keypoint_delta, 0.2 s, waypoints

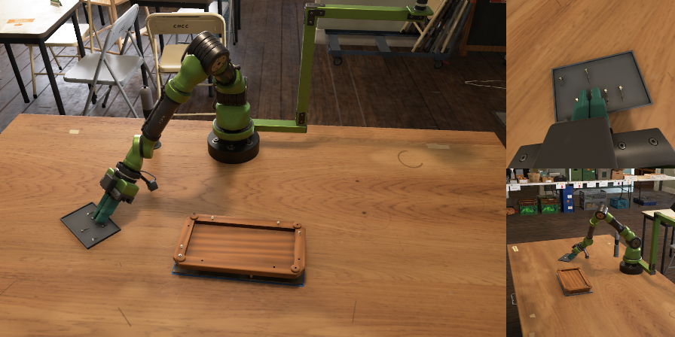R -394 808 825, -52 71 -48, -67 0 74, 6. Camera 830, 1 61 79, 100 -1 0

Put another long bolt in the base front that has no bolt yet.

R500496500496500504504500496
